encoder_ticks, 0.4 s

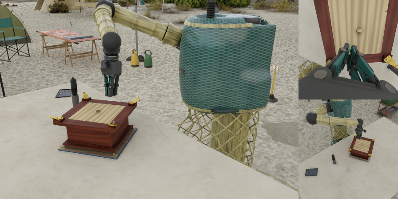R joints 114 19 75 112 -75 -73 52, 606 124 220, 7 5 -100, 60 -80 0, 6. Torso joints 573. Base. Camera 788 1321 661, -27 -89 -37, -96 30 -1
3339,2261,2905,3317,1190,1218,2641,6,573,0,0,2048

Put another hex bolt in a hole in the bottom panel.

3314,2188,2896,3278,1206,1219,2661,0,572,0,0,2048
